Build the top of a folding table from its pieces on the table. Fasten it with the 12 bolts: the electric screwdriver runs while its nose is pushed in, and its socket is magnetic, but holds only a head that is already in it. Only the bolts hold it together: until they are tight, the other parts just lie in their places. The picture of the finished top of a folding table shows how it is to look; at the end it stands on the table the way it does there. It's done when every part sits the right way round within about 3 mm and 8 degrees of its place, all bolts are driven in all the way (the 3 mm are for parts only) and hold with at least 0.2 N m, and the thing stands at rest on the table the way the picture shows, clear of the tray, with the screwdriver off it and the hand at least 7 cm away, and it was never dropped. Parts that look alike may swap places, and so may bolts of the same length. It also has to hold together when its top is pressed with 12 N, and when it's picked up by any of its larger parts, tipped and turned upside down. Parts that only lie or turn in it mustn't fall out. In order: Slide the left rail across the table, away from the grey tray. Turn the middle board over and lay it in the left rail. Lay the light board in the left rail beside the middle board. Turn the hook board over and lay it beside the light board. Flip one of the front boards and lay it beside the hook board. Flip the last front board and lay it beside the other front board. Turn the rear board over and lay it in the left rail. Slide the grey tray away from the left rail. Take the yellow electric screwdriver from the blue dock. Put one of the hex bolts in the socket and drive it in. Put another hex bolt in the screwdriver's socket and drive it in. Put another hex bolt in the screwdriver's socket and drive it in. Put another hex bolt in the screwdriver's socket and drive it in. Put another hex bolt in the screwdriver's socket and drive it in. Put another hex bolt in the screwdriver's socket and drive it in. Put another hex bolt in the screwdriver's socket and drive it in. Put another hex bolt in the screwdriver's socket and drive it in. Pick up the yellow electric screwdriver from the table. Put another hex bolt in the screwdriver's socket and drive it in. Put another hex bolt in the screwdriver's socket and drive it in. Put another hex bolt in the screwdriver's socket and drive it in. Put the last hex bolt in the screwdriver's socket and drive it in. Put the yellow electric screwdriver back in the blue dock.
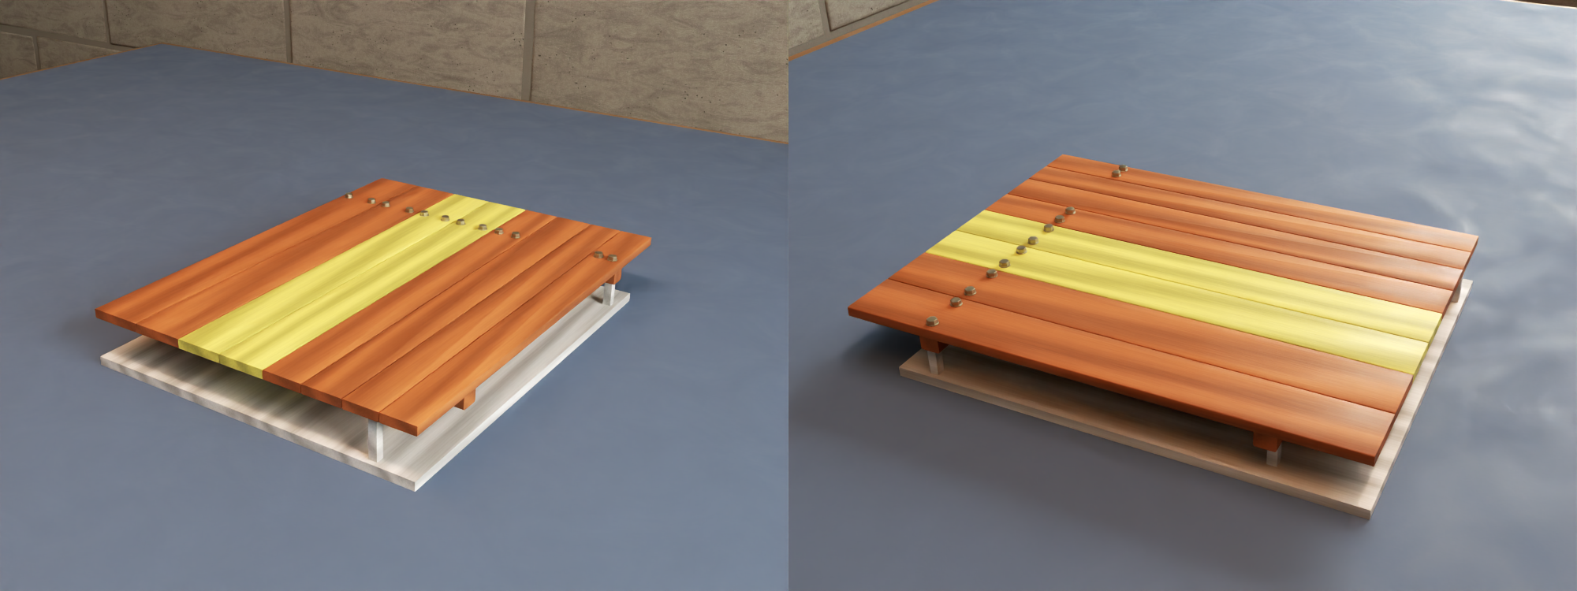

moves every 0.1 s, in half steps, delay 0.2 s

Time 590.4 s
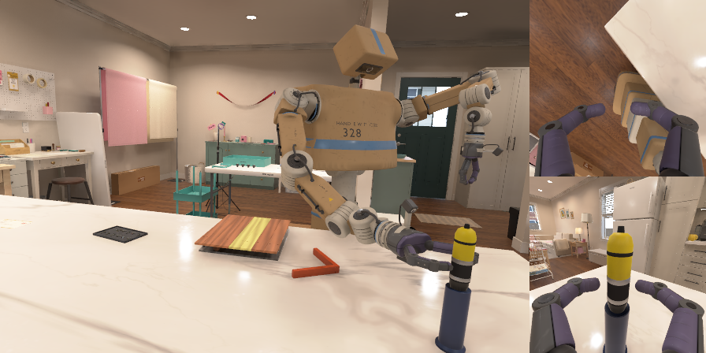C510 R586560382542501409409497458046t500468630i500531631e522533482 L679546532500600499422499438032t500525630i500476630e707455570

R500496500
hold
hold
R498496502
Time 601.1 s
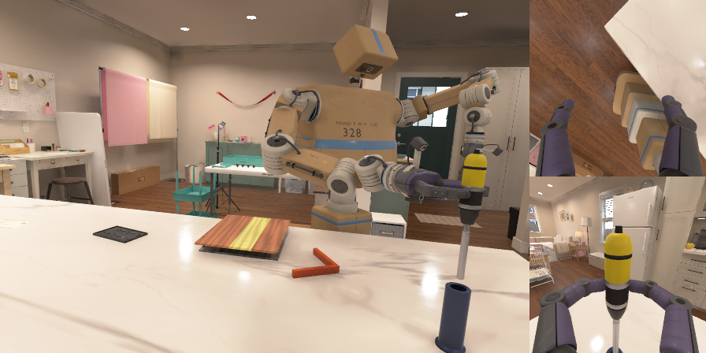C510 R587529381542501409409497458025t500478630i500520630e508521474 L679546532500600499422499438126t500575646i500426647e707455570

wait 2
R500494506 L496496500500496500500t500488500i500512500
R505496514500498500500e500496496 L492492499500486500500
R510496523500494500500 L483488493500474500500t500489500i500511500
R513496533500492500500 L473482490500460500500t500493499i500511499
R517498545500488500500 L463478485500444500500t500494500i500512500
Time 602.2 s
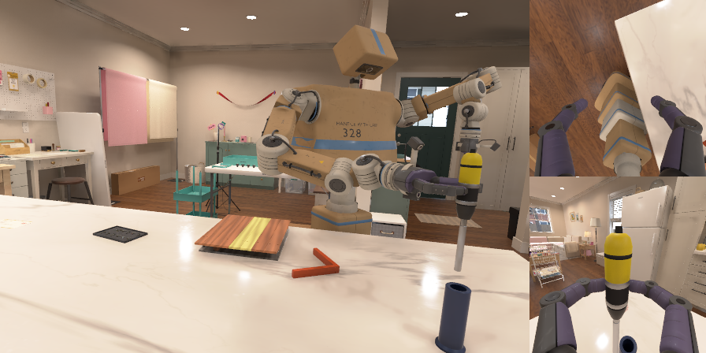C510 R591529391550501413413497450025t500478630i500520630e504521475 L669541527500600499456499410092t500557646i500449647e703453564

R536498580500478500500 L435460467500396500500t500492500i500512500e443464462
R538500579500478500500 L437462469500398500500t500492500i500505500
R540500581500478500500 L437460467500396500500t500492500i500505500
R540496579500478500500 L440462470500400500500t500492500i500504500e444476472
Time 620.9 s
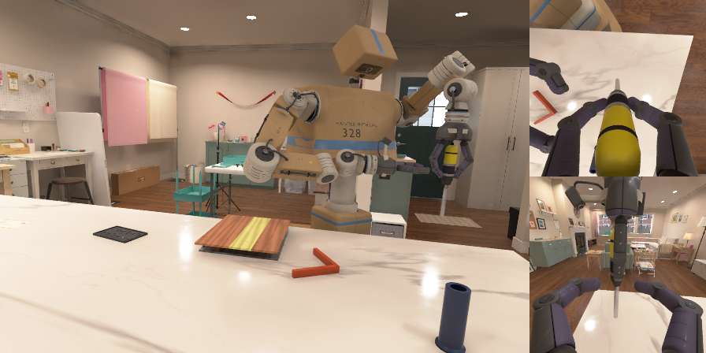C510 R619531488599503484484497401040t500471630i500528630e496528483 L632530482500600502599500487025t500521645i500479646e656449534

R487506489444478508500t500506500i500495500 L521428539500418498500e515444541
R483506487434476507500t500506500i500495500 L523416544500404500500e512438551
R483506485430474505500t500497499i500496498 L521418545500406500500e508446550
R485506485430472505500t500502497i500488494 L519426539500418500500e501456544
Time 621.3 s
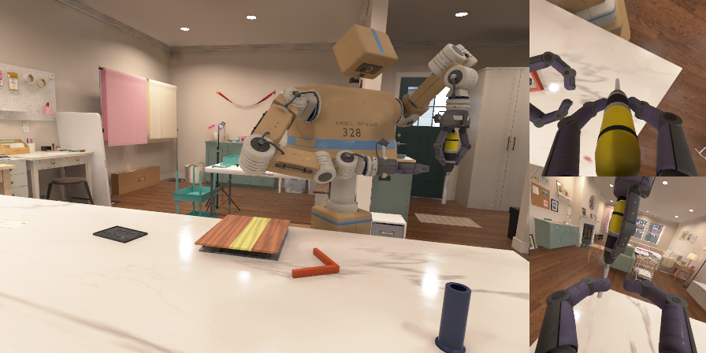C510 R617533486600503494496467406014t500484630i500514631e492521480 L636519486500600501595499530025t500521645i500479646e661441540

R485506483432472505500t500508494i500481489 L514446529502440500500e496468532
R483506483432472503500 L510464521502460500500
R483504483430470501500i500492497 L505478514502478500500
R485504485432470501500t500500503i500509506e508458479 L502492506500492500500
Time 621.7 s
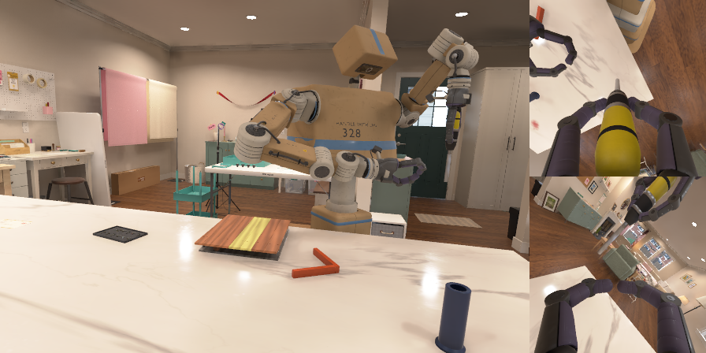C510 R613535482599507509511430430005t500485628i500507627e489513476 L642506493500600501566500575025t500521645i500479646e662431550

R487504485432468501500 L502496504
R485504485432468499500t500499503
R485504487434466497500
R485504485434464497500
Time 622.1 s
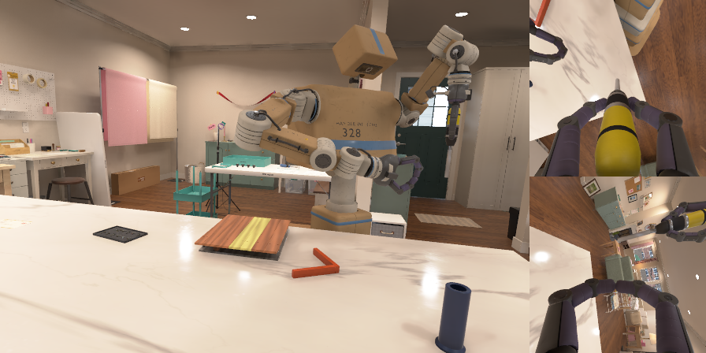C510 R609536476595517527522404484001t500489629i500507629e490504472 L643503495500600501554499584025t500521645i500479646e663430551

R485504487436464497500
R485504487436462497500e527450480
R485504487436460497500 Le494500498
R485504485435458495500
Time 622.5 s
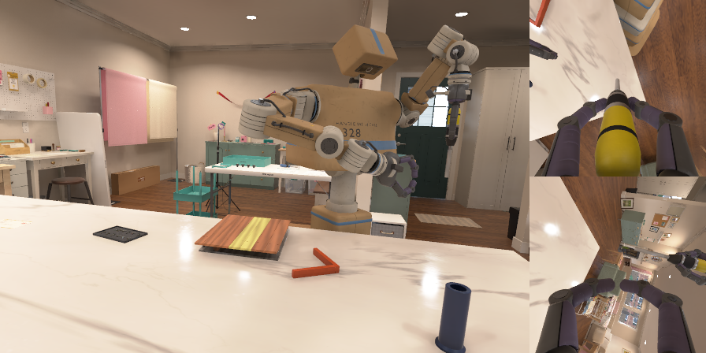C510 R607537472588528537518406530006t500488630i500510631e493496469 L643503495500600501554499584025t500521645i500479646e663429551

R485502487437458495500
R483504487440456497500
R485504487442454496500
R485506487442452498500
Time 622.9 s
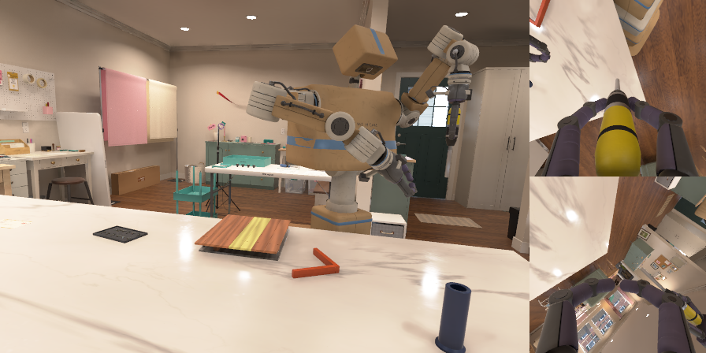C510 R603538469576547545495435576006t500488630i500511631e499485466 L643503495500600501554499584025t500521645i500479646e662429551

R483506487444452498500
R483504487446450498500
R483504485446446500500
R483506487446444502500
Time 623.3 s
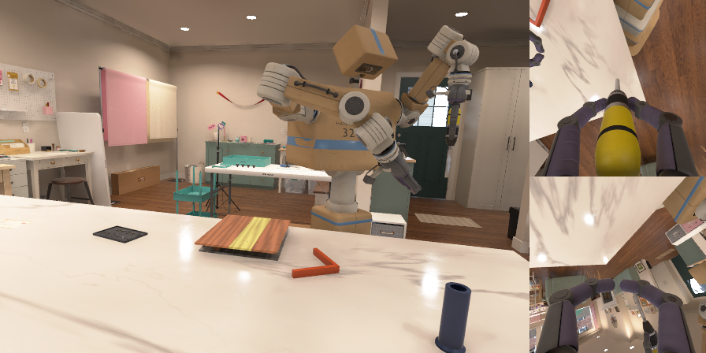C510 R600539466564562546468467589006t500488630i500511631e506474465 L643503495500600501554499584025t500521645i500479646e662429551

R483506487450444504500
R481506487450444506500
R481506487452444508500e545470509
R481506485455440509500
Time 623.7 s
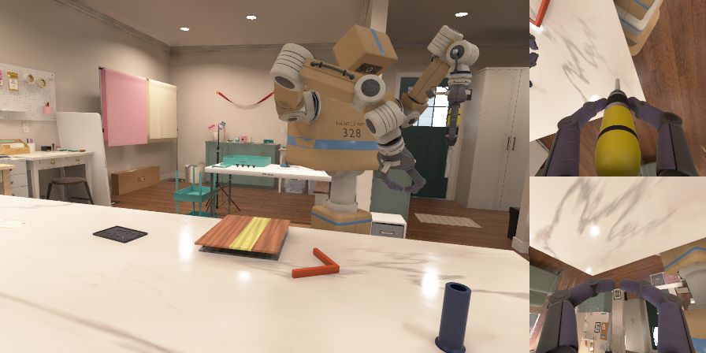C510 R596541463544581539430504571006t500488630i500511631e515463466 L643503495500600501554499584025t500521645i500479646e662429552

R481508483459438511500e551480508
R481508485461438515500e549488508
R481510485461438517500e551490508
R481510485465440519500e551490510
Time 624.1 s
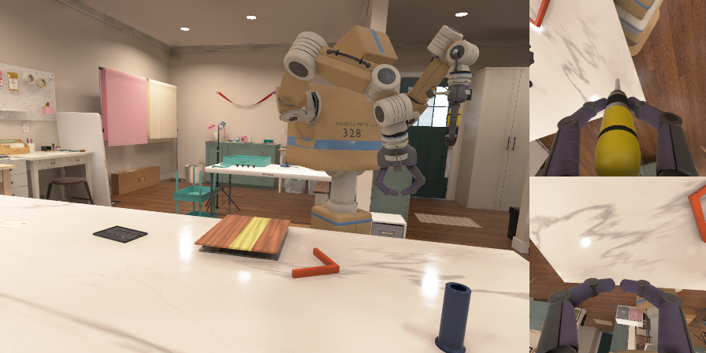C510 R591544461525593525406517531006t500488630i500511631e524457468 L643503495500600501554499584025t500521645i500479646e662429551

R483508487471450518500
R485506491479458518500e537500507
R490502495487472511500
R494502498492484507500
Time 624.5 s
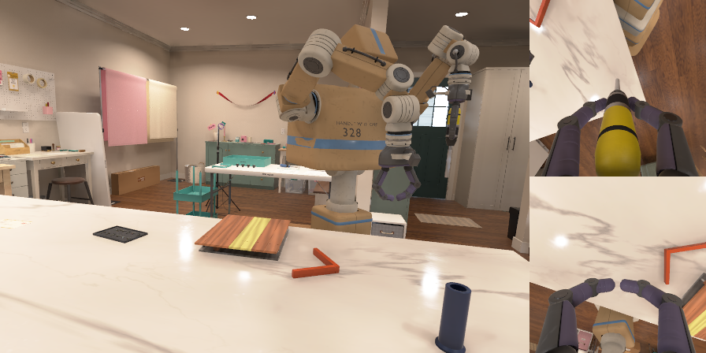C510 R586547458508599510401509490006t500488630i500511631e533454470 L643503495500600501554499584025t500521645i500479646e662429551

hold
R498496504498498502500
R498496504498500500500
R500498502
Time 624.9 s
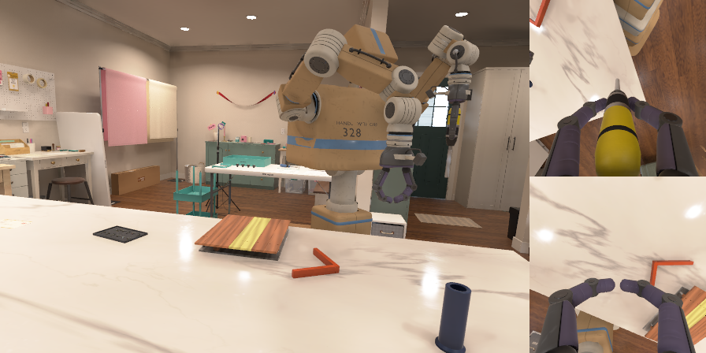C510 R584548456499600501404500471006t500488630i500511631e536454471 L643503495500600501554499584025t500521645i500479646e662429551

hold
hold
B499498498
B494491491
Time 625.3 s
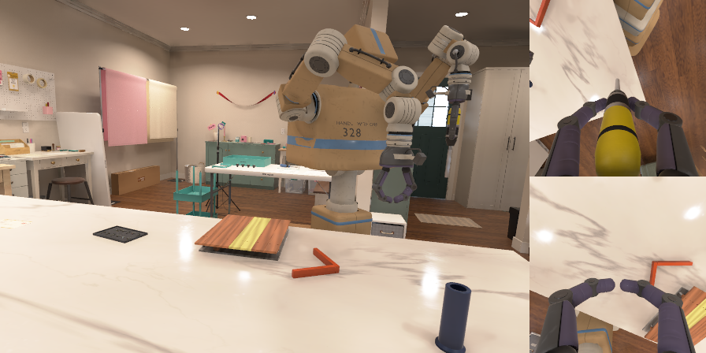C510 R584548456499600501404499471006t500488630i500511631e536454471 L643503495500600501554499584025t500521645i500479646e662429551

B487481482
B479472472
B474465465
B470459460
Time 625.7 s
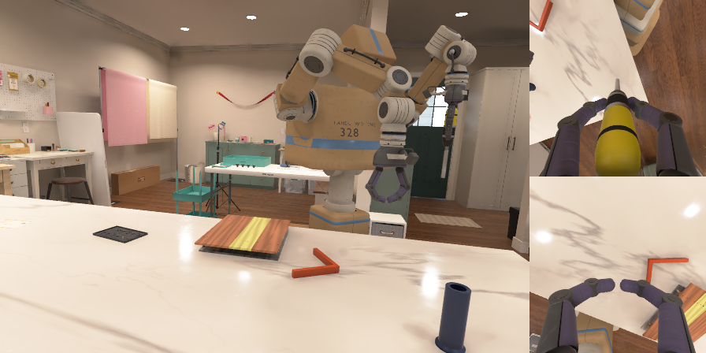C510 R577548457499600501404499474006t500488630i500511631e528454473 L638503494499600501556499583025t500521645i500479646e657429550

B469457458
B470459459
B474464464
B479470471
